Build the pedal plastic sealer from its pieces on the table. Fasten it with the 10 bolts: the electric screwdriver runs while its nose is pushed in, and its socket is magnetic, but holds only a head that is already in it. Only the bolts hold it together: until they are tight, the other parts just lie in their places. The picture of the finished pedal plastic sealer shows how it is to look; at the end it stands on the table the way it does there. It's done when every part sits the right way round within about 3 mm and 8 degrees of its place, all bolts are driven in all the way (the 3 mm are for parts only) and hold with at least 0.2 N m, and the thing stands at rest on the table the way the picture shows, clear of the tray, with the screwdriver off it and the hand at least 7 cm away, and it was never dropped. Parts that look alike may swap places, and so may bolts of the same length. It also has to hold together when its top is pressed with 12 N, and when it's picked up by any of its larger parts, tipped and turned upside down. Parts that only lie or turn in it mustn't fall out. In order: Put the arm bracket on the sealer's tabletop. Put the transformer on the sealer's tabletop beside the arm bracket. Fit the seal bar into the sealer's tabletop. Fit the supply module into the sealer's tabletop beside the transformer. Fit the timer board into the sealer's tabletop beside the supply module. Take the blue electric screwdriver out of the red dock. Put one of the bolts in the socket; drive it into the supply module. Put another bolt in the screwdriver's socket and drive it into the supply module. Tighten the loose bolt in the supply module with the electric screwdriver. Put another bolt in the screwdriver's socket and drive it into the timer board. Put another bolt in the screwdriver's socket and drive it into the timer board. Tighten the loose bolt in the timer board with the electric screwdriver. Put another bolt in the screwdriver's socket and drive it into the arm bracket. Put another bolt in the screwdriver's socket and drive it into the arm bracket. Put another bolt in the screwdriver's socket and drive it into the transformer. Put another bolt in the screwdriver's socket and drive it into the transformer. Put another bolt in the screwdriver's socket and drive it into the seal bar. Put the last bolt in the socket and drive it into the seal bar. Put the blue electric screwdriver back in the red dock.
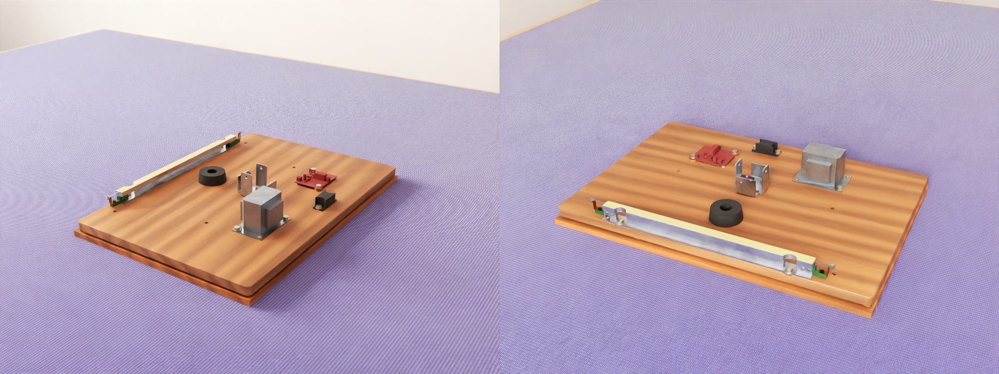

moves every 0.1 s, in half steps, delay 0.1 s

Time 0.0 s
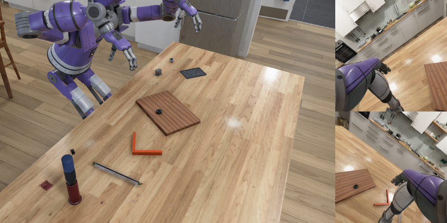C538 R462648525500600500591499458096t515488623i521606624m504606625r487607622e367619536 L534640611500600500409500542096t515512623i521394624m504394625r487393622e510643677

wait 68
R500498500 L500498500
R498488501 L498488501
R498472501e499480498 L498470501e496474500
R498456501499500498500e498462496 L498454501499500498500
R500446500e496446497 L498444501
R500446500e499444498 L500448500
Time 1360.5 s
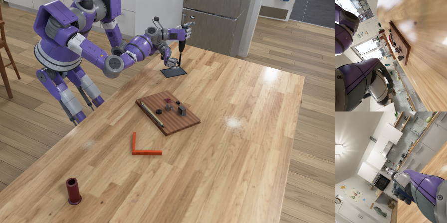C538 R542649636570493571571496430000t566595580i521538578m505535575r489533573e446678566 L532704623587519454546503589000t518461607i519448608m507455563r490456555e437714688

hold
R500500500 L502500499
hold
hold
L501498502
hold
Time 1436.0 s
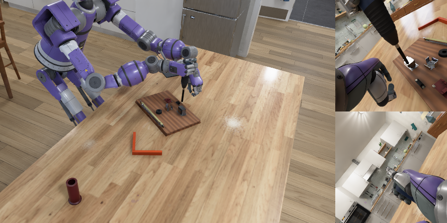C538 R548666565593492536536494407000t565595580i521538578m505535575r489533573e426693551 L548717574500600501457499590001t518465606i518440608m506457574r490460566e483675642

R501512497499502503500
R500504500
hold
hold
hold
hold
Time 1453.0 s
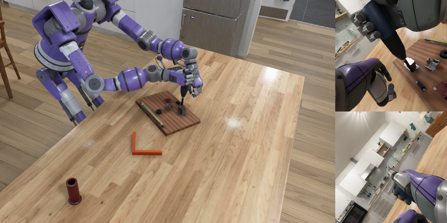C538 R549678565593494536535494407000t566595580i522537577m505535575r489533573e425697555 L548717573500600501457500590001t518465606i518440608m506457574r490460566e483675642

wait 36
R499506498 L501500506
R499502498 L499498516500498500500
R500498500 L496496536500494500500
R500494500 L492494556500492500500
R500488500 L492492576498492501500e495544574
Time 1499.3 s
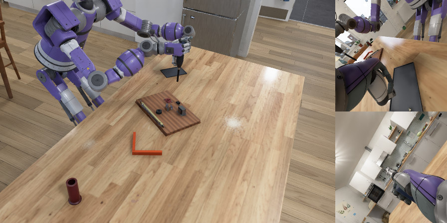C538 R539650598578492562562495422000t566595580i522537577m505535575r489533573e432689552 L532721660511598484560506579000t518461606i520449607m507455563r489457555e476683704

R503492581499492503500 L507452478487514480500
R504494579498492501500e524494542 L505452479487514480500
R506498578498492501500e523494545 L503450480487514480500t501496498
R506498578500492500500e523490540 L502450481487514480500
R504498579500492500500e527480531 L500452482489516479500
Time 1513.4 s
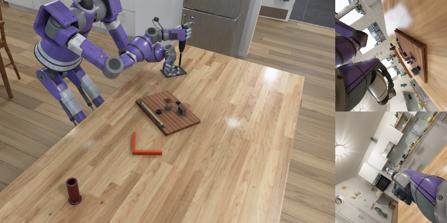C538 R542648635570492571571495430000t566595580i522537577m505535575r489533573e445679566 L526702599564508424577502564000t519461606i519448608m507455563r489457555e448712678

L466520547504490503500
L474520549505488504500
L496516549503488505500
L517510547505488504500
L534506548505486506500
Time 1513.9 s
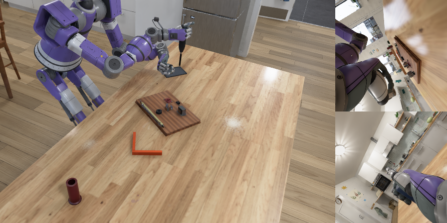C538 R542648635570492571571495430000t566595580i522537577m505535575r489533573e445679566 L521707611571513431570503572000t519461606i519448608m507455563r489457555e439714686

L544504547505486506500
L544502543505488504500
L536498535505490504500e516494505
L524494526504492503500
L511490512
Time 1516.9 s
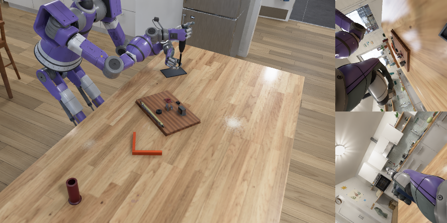C538 R542648635570492571571495430000t566595580i522537577m505535575r489533573e445679566 L533704623578519440561502580000t518461606i519448608m507455563r489457555e444712689

hold
L500498500
L499498503
L497500504
hold
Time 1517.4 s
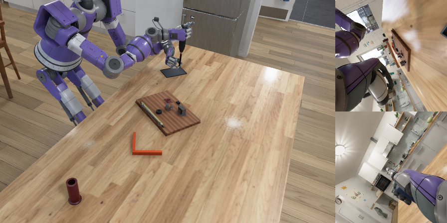C538 R542648635570492571571495430000t566595580i522537577m505535575r489533573e445679566 L533704624578519440561502580000t518461606i519448608m507455563r489457555e444712689

L498500501
hold
L497498499
hold
L498500496
Lt499496498
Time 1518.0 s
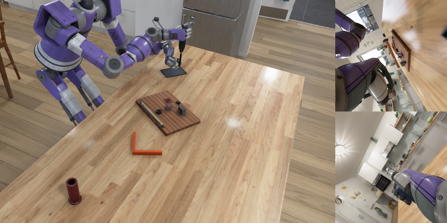C538 R542648635570492571571495430000t566595580i522537577m505535575r489533573e445679566 L532704623578519440561502580000t518461606i519448608m507455563r489457555e443712689

L501500497
L501498497
hold
L502498499
hold
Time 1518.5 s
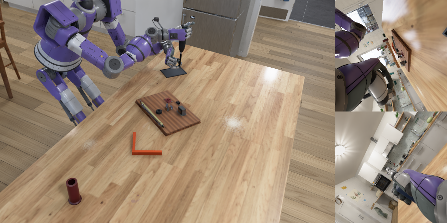C538 R542648635570492571571495430000t566595580i522537577m505535575r489533573e445679566 L533704623578519440561502580000t517461606i519448608m507455563r489457555e444712689

hold
L501500502
hold
hold
L498500501
L496498502
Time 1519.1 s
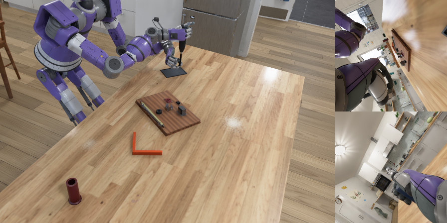C538 R542648635570492571571494430000t566595580i522537577m505535575r489533573e445679566 L533704623578519440561502580000t517461606i519448608m507455563r489457555e444712689

hold
hold
Lt501497498
hold
hold
Lt501497499
L500500500
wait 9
L500502500t501495498i501505497
L500504500
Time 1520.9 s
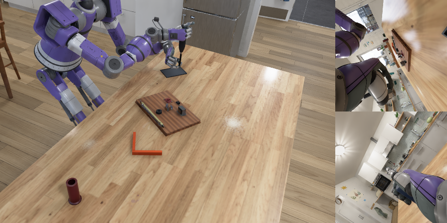C538 R542648635570492571571495430000t566595580i522537577m505535575r489533573e445679566 L533704623578519440561502580000t518461606i520448608m507455563r489457555e444712689

Li501506496
L497502499
hold
Li500505497
Lt500497498i500502499m500500501r501500501
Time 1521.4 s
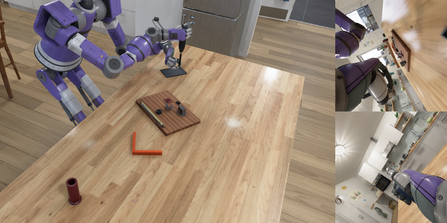C538 R542648635570492571571495430000t566595580i522537577m505535575r489532573e445678566 L532704623578519440561502580000t518460606i520450607m507455563r489457555e443712689

Lm500500503r501501503
hold
Lm500501503
Lr500500501
hold
Lr500500501
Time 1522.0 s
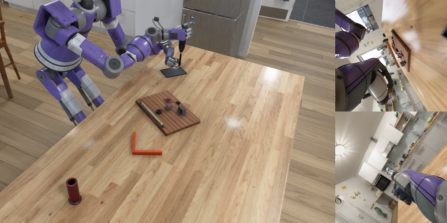C538 R542648635570492571571495430000t566595580i522537577m505535575r489532573e445678566 L532704623578519440561502580000t518460606i520450607m507456567r490458559e444712689

hold
L500498500500498500500
L499496498500492500500
L499494498500486500500
L499494498500488500500
L500496500500492500500
L499498503500498500500
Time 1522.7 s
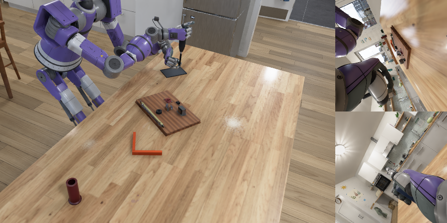C538 R542648635570493571571494430000t566595580i522537577m505535575r489532573e445678566 L533704623582519447554502584000t518460606i520450607m507456567r490458559e441713688

L499496503500504500500
L498496501500512500500
L500496500500516500500
L500498500500518500500
L500498500500516500500
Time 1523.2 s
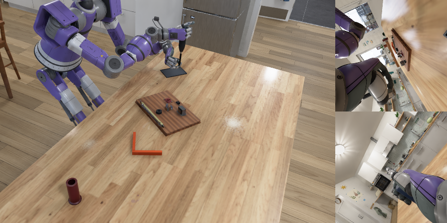C538 R542648635570493571571495430000t566595580i522537577m505535575r489532573e445678566 L532704623577519439562502579000t518460606i520450607m507456567r490458559e444711690

L500496500500512500500
L502496499500508500500
L502496499500502500500
L500496500500496500500
L500496500500488500500
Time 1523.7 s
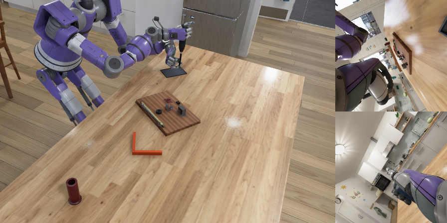C538 R542648635570493571571494430000t566595580i522537577m505535575r489532573e445678566 L532703623574519435566502575000t518460606i520450607m507456567r490458559e447710690

L500496500500486500500
hold
L498498501
L498498501500498500500
hold
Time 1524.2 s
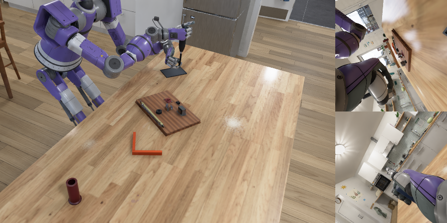C538 R542648636570493571571494430000t566595580i522537577m505535575r489532573e445678566 L533703623578519440560502580000t518460606i520450607m507456567r490458559e444712690

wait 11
L500498500t500497499i500502499m500500501
Lt500500499i500498500m499500503r500501503
Lt499503500i499493501m499500506r500501505
Lt499505500i498491501m500500503r500502506
Lt499505501i498491501m500500505r500501504
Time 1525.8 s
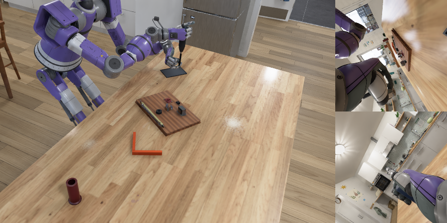C538 R542648635570493571571494430000t566595580i522537577m505535575r489532573e445678566 L533703623578519441560502580000t518462606i519445607m506456572r490459564e444712690

Lt500503501m500500502
L498504501m500500502
Li500501500
hold
hold
hold
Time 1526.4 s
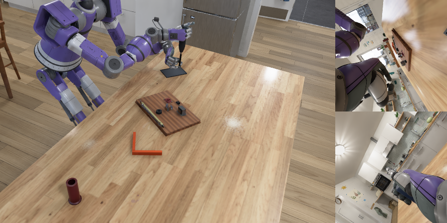C538 R542648635570492571571495430000t566595580i522537577m505535575r489532573e445679566 L532703623578519441560502580002t518465607i518441608m506457574r490460566e444712690

hold
L496502505
L486504512
L481504521502498504500
L484502531502494513500
L498502539501486524500
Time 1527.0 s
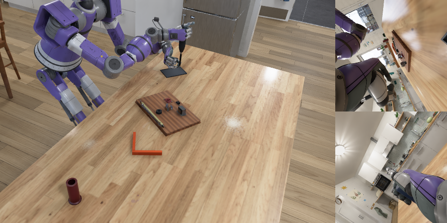C538 R542648635570492571571495430000t566595580i522537577m505535575r489532573e445679566 L530704626578521442559503580002t518465607i518441608m506457574r490460566e440712693

L515502546504476538500
L529498548507470548500
L534494544508468554500e539482518
L532494531509470556500
L531492511511472557500
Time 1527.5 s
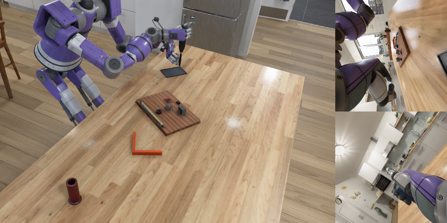C538 R542648635570492571571495430000t566595580i522537577m505535575r489532573e445679566 L535705638575553461535517592002t518465607i518441608m506457574r490460566e447708698

L529490494514474558500
L528488484515476560500e585460477
L528488481515476560500
L530488480515476560500
L528492481514476558500
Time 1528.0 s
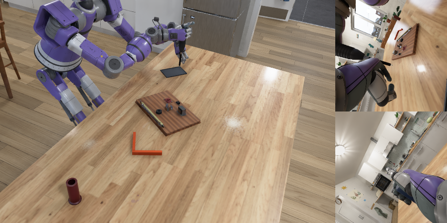C538 R542648635570492571571495430000t566595580i522537577m505535575r489532573e445679566 L541704637543589484505515599002t518465607i518441608m506457574r490460566e468697692

L529492483516476557500
L526494485513478552500
L519494488508484538500
L512496492506490524500
L504498495504496512500
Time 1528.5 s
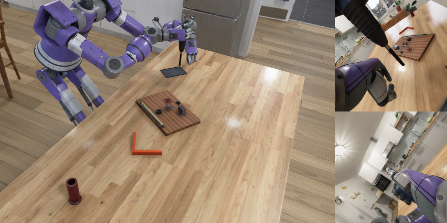C538 R542648635570492571571495430000t566595580i522537577m505535575r489532573e445679566 L546703633502600499483501599002t518465607i518441608m506457574r490460566e483684682

hold
L500500500
hold
hold
hold
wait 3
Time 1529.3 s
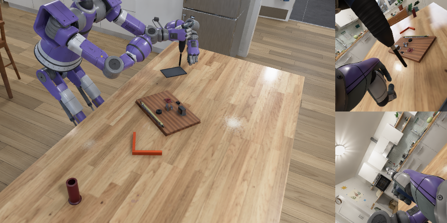C538 R542648635570492571571495430000t566595580i522537577m505535575r489532573e445679566 L547703633500600500482500598002t518465607i518441608m506457574r490460566e483684681

hold
hold
hold
hold
hold
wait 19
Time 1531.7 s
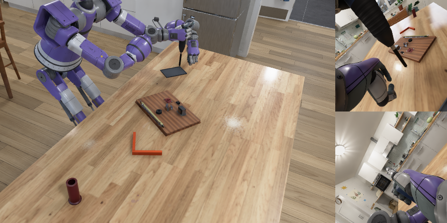C538 R542648635570492571571495430000t566595580i522537577m505535575r489532573e445679566 L547703633500600500482500598002t518465607i518441608m506457574r490460566e483684681

hold
hold
hold
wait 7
R499500498
R494498492
